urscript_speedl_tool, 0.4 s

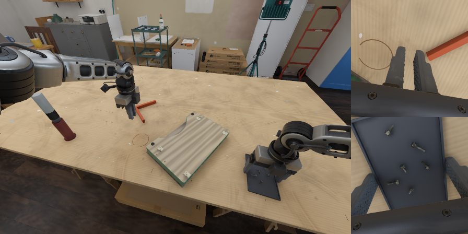R 309 474 223, 1 100 0, 95 -1 -31, 96. L -196 405 463, -3 100 -4, 24 4 97, 14. Base. Head 4 42. Camera 487, 0 67 74, 100 0 0

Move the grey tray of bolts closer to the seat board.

speedl(in_tool([0.000, 0.001, 0.007, 0.00, 0.00, 0.00]), a=5) # right
rq_move(0) # right
speedl(in_tool([0.000, 0.000, 0.000, 0.00, 0.00, 0.00]), a=5) # left
rq_move(223) # left
set_base([0.000, 0.000, 0.000])
set_head([0.00, 0.00])
